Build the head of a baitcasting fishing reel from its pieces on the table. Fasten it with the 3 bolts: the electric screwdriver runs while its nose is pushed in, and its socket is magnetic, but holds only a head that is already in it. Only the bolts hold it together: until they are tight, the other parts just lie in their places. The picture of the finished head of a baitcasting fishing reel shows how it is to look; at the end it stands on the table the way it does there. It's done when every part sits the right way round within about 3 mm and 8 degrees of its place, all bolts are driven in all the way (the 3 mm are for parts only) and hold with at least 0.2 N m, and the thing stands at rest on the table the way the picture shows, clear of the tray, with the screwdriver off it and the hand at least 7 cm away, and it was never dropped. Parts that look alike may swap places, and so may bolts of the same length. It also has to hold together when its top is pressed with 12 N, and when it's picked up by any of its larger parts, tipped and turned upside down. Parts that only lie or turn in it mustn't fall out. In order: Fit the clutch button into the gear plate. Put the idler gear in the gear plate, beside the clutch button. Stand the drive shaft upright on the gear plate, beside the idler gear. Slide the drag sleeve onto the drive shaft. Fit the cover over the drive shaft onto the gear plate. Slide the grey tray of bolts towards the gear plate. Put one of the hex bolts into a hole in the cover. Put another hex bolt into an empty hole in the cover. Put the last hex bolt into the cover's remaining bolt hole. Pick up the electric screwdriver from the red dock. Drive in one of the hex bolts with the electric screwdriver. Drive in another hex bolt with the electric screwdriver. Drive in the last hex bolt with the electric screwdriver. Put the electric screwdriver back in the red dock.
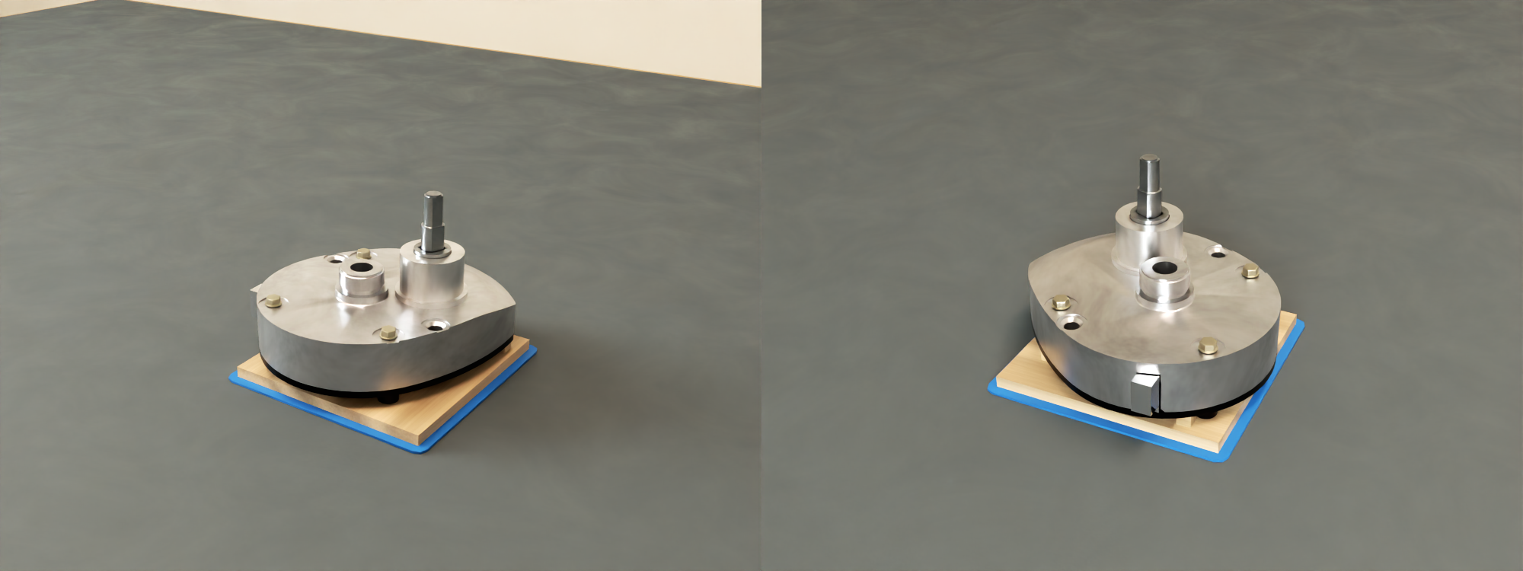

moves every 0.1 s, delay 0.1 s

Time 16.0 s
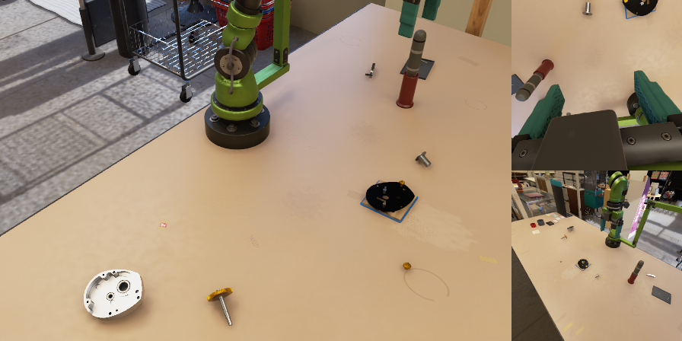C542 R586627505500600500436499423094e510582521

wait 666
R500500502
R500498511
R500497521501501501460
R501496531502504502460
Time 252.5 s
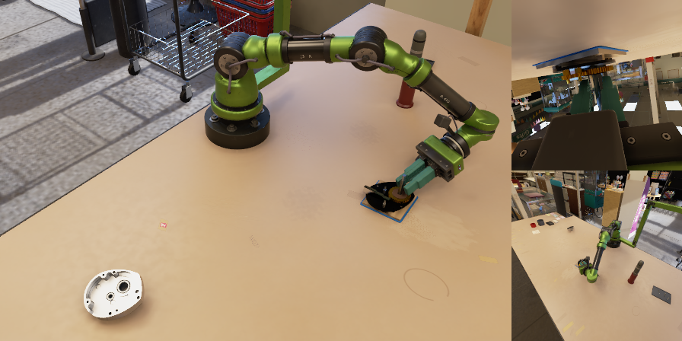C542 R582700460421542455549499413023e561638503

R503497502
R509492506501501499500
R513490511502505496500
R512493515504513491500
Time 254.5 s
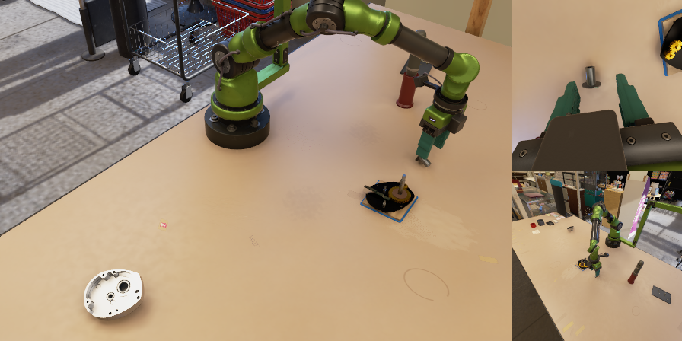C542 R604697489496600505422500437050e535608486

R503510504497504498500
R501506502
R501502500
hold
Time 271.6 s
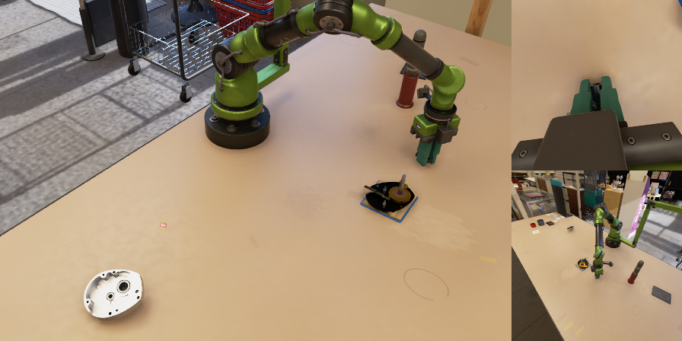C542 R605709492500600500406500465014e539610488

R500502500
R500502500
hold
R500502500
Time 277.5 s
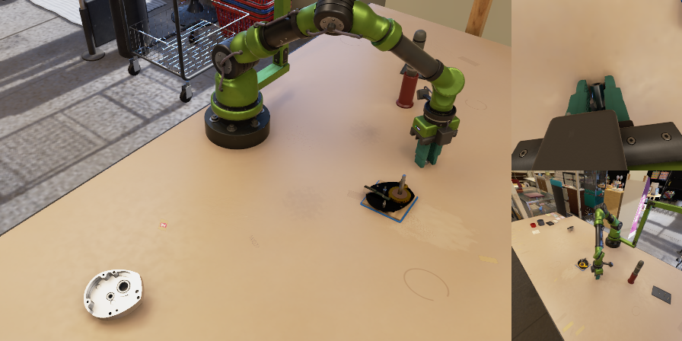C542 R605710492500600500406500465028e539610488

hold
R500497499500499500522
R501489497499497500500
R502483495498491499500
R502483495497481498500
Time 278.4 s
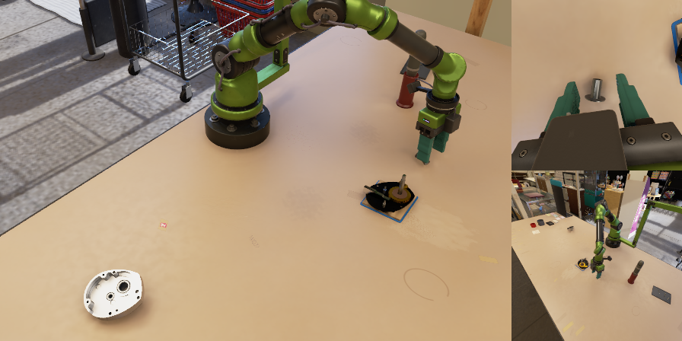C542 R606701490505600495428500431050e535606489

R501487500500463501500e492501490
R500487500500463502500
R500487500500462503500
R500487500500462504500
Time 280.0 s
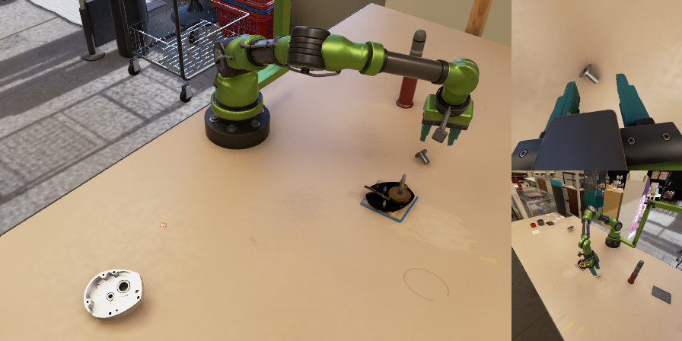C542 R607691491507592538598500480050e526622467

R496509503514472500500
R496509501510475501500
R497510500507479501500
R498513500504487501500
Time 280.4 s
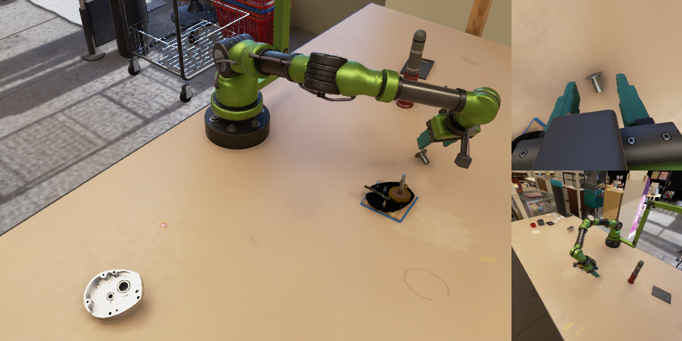C542 R605695492488582555598500522050e536634468

R499514500501493501500
R500509499500497500500
hold
R500500500
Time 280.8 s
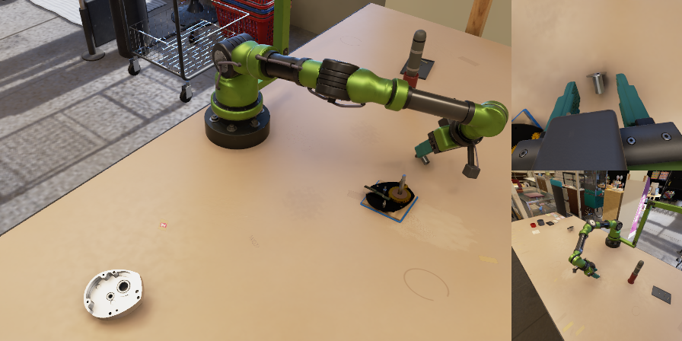C542 R605700492479580556594500535050e541638471

hold
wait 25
R500501500500500500484
R499508502500499500500
R498517504
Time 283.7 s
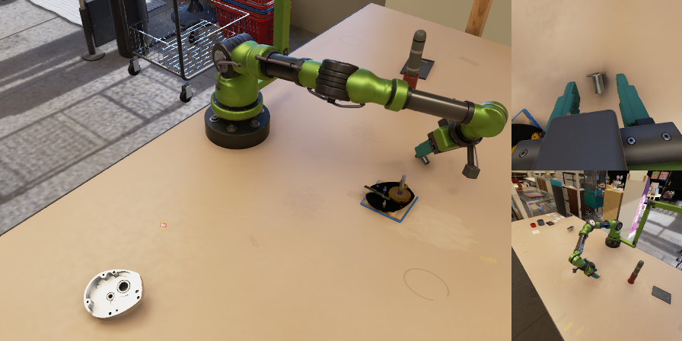C542 R605700492479580556594500535050e541638471

R498520504500499500500
R499517502
R500509501e500508498
R500503500
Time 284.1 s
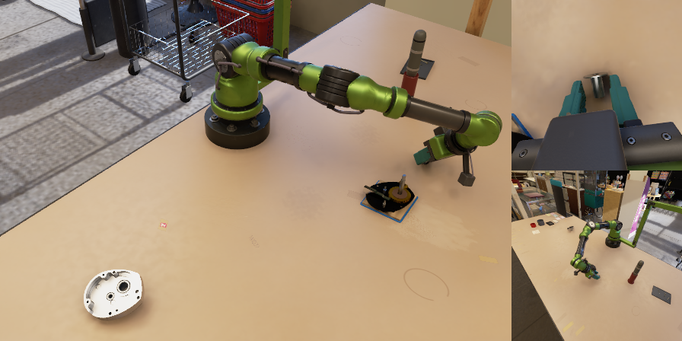C542 R604707494478580556593500536034e541642470

hold
R500500500500500500466
hold
hold
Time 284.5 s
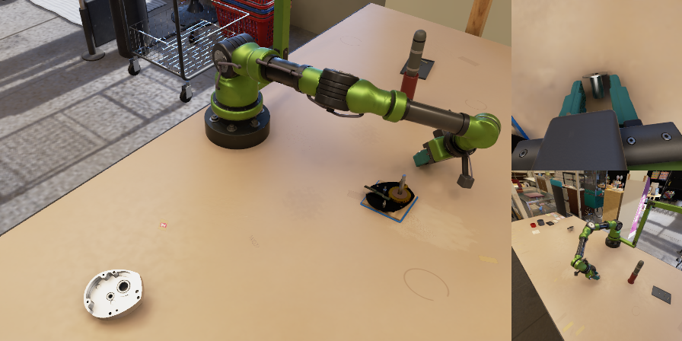C542 R604708494478580556593500536034e541643470

hold
hold
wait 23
R500499500
R500492500
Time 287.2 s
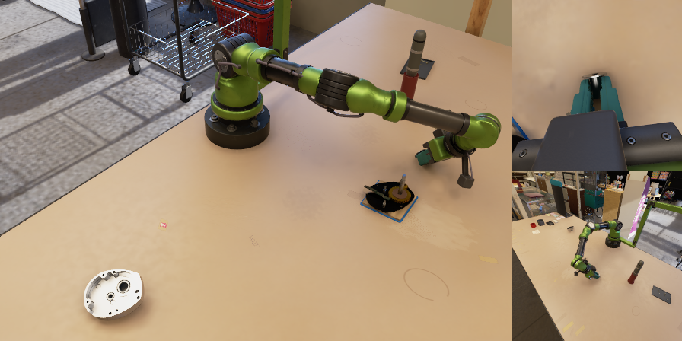C542 R604708494478580556593500536014e541643470

R500482500
R498476497495501498500
R496475493488502495500
R496477490481503493500
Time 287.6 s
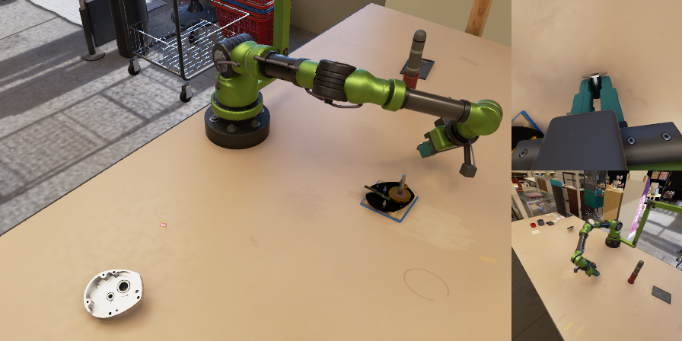C542 R603700493481584551594500535014e539638470

R495479488477504493500
R495480487476505493500e478461505
R494480486475505492500
R494480485475505493500
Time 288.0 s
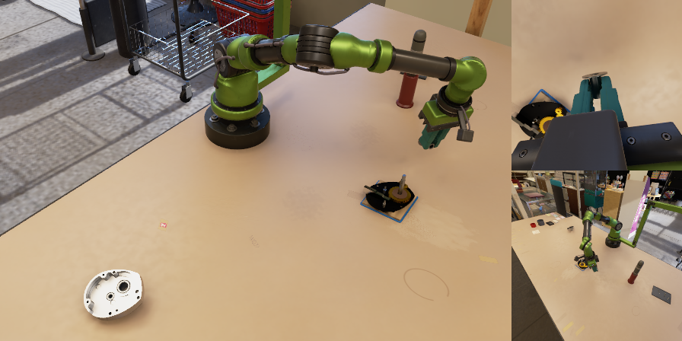C542 R601691487494598520596500529014e530620470

R494479485475505493500
R492479484475505494500
R491479483474504495500
R490480483474504495500e490474525
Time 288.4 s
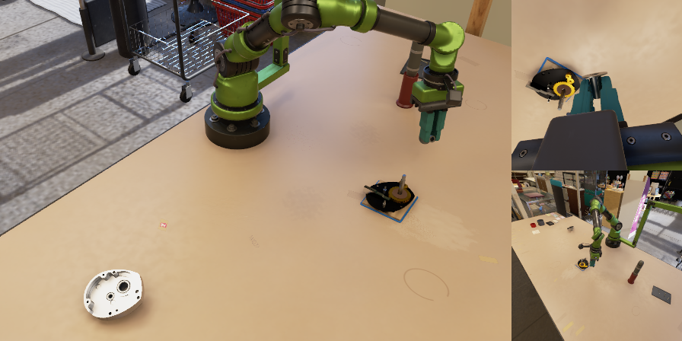C542 R598681480504598481598500522014e522604479

R488481482475505495500
R485486479474505496500
R484492479474505497500
R484499480474505497500
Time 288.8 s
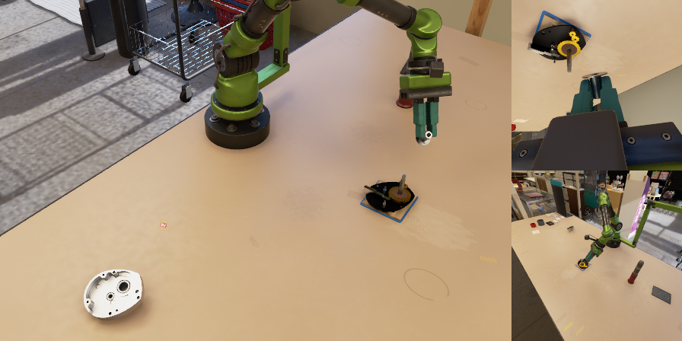C542 R592674472508583444599500515014e518594490

R485505481474505497500
R487509484475505497500
R488510486477504498500
R489511487480504499500e526515502
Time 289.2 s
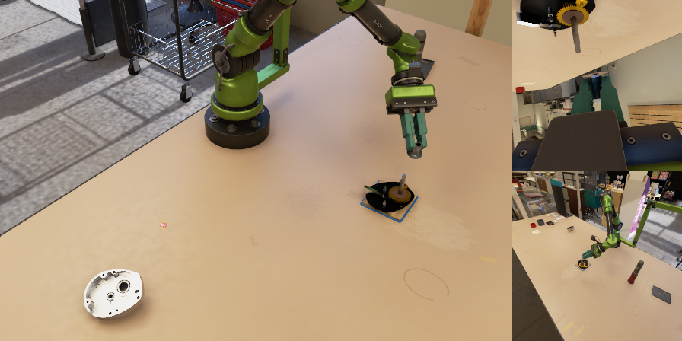C542 R586677464506555417600500508014e524593497

R490512489483503499500
R493513492489502499500
R496514496495501500500
R498510498
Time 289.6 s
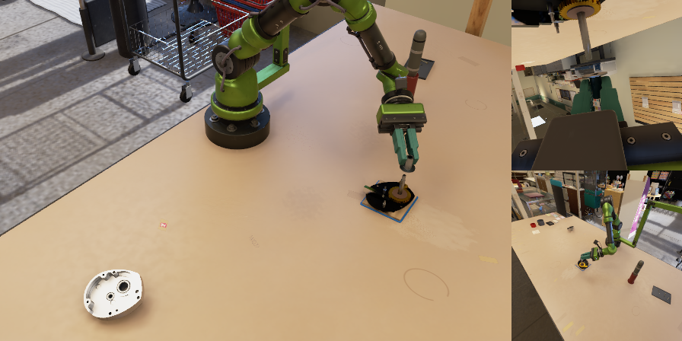C542 R582682460504536407600500504014e534600498

R499504499499500500500
hold
hold
hold
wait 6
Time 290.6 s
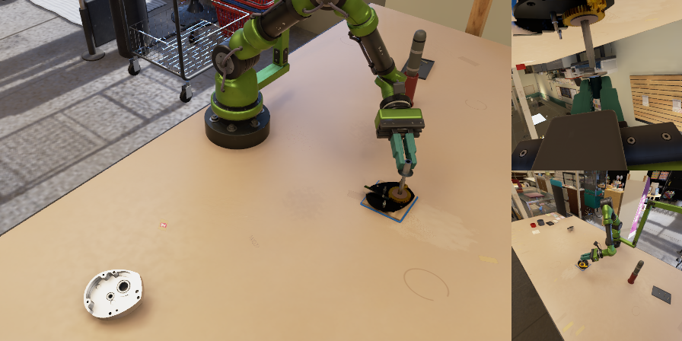C542 R582684460503535406600500504014e536602497

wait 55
R500501500
R500503500
R500504500
R499504500
R499503500
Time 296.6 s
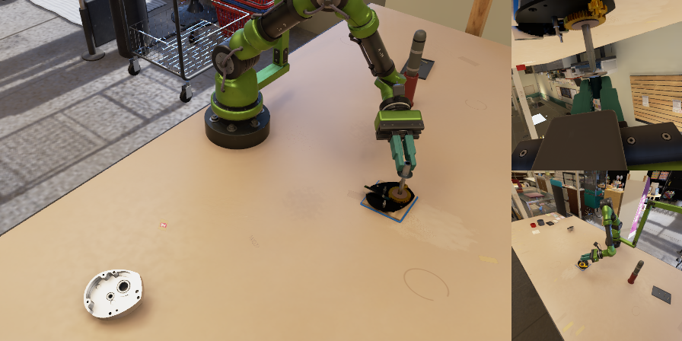C542 R582686460503535406600500504014e537602497

R500503500
R500503500501500499500
R500503500504500498500
R500503499506500498500
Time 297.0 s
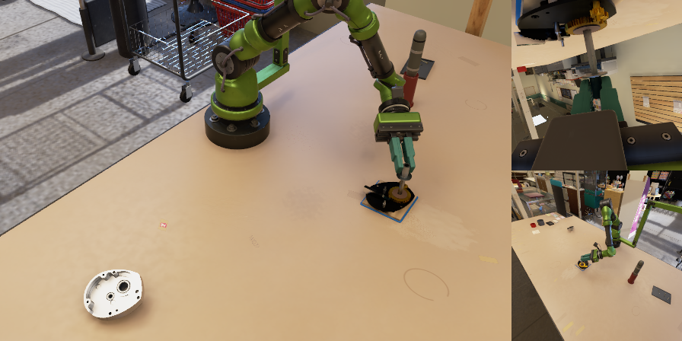C542 R582687460504536407600499504014e538603497

R500503498506500498500
R500503498506500498500
R500504499506499499500e491499490
R499504499505499499500
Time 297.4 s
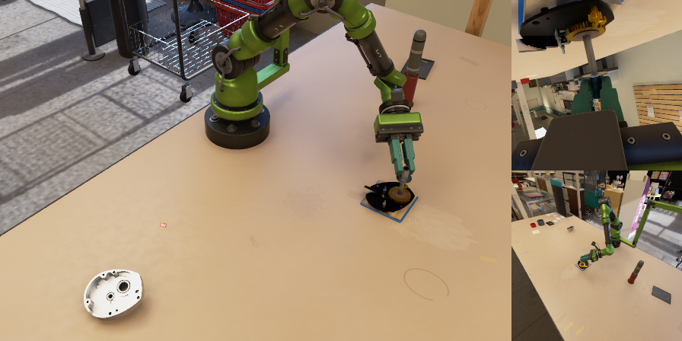C542 R582688459505545411600496503014e534602494

R499503499
R500502500
R500502500
R500502500
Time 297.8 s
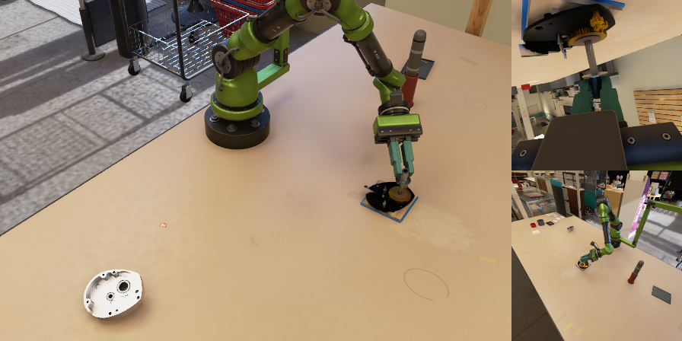C542 R581690459506548412600495504014e532602491

R500502500499500501500
R500501501496501501500
R500501501494501502500
R501502501493500502500
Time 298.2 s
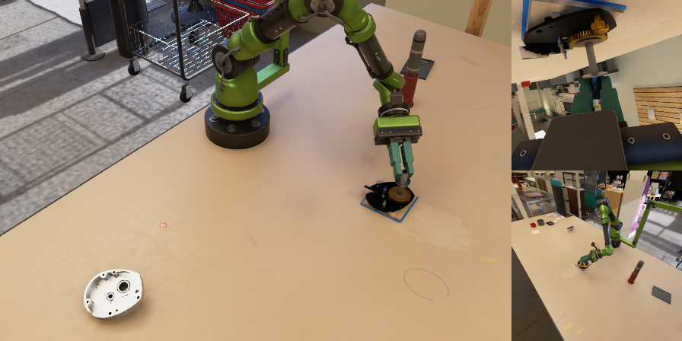C542 R581690459505544410600496503014e534603492

R501502502493500502500
R501502502494500501500
R500504501496500501500
R500505500
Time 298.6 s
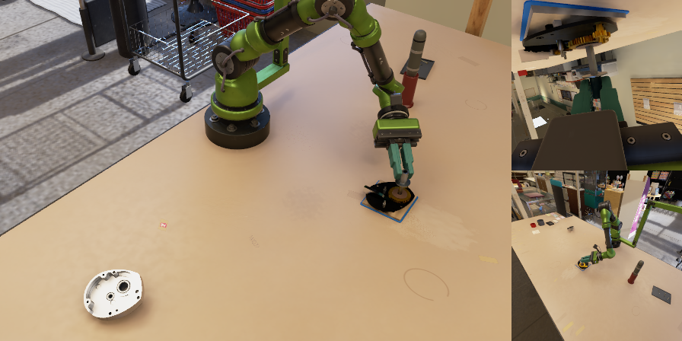C542 R582692459504536407600499504014e540606495

R500505500499500500500
R500506500
R500506500
R500505500
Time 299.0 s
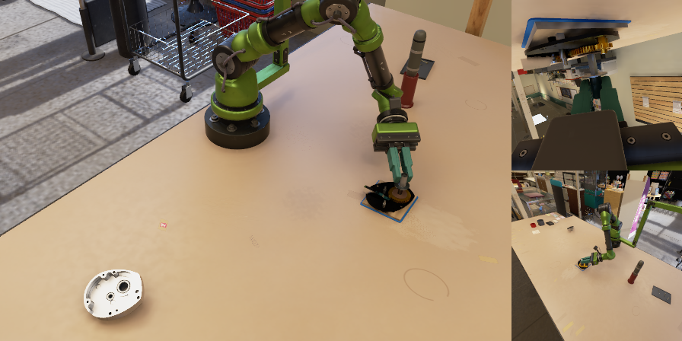C542 R582694459504534406600500504014e542608495

R500505500
R500505500
R500505501
R500505501
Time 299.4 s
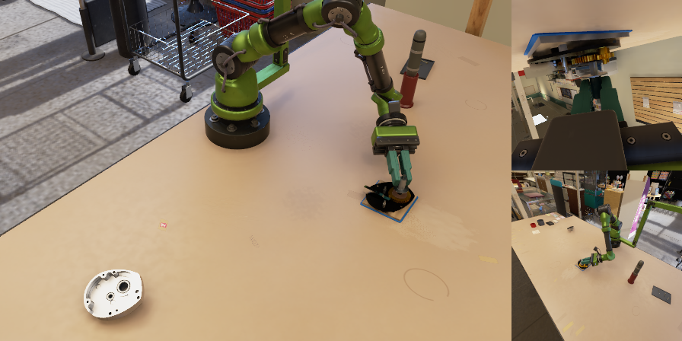C542 R582696459504535406600500504014e543610495

R500506500
R500506499
R500505500
R500504500
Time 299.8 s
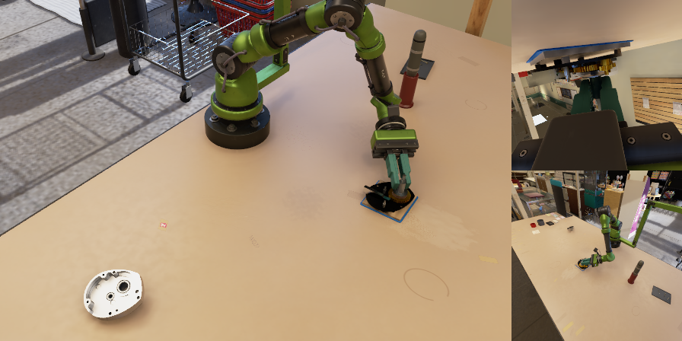C542 R582699459504534406600500504014e545612495

R500504500
R500503500
hold
hold
hold
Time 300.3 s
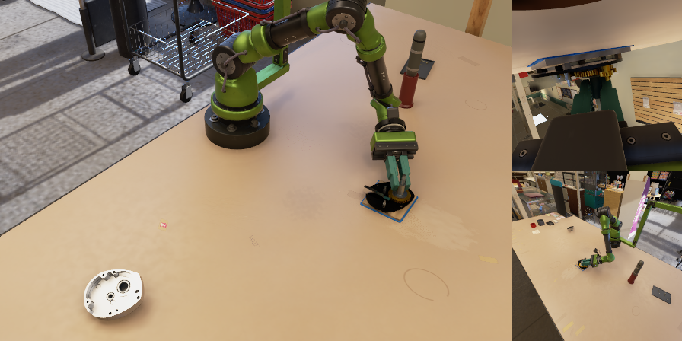C542 R582700459504534406600499504014e546613495

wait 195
R500502500501500501515
R500502500501500501513
hold
hold
hold
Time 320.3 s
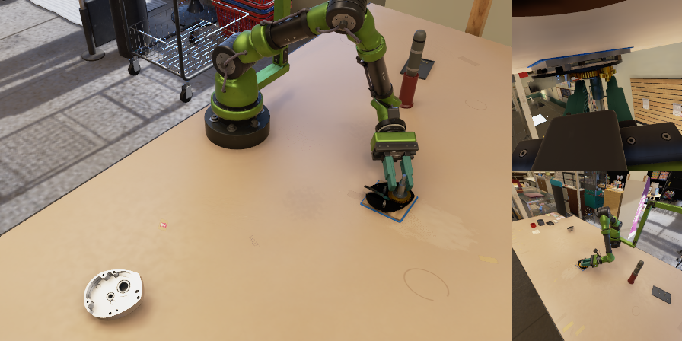C542 R582700459503535406600500504029e546613495

hold
R500494502
R500485505e492490501
R499476507
R499467509
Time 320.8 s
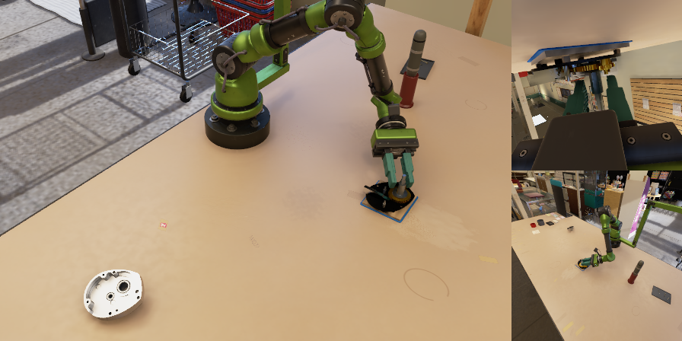C542 R582697461503535406600500504027e544611495

R492465504499501498500
R478469491498503496500
R466478479497506493507e473481495
R461488472495510489500
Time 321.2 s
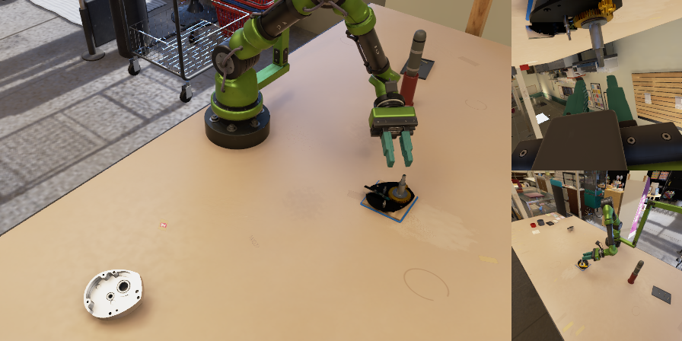C542 R577683461503534406600497502027e535600498

R459495469494512487500
R458498469493513487500
R457499470493513486500e488501485
R457500471494513486500
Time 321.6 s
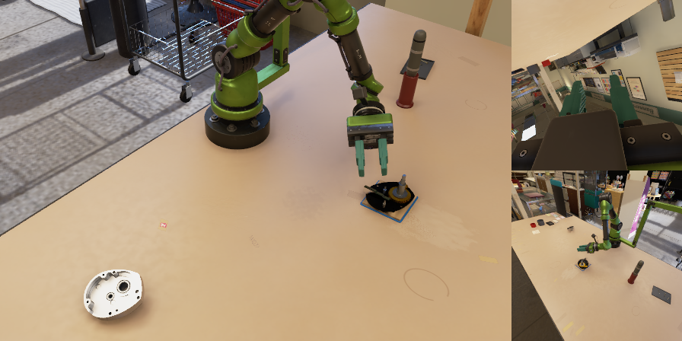C542 R559680448492526404597478486034e527596494

R456500472494513486500
R455499473494513486500
R455499474494512486500e482500485
R455499475493512486500
